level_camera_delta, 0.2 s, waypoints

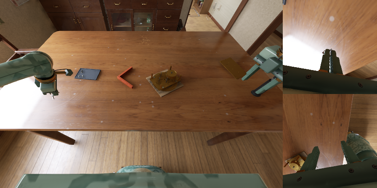R 418 313 265, 0 100 0, 25 0 -97, 56. L -446 461 332, -33 94 4, 32 15 -94, 4. Base. Head 0 55. Camera 534, 0 82 57, 100 0 0

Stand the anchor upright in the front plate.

R500500500 L558495511506499486497
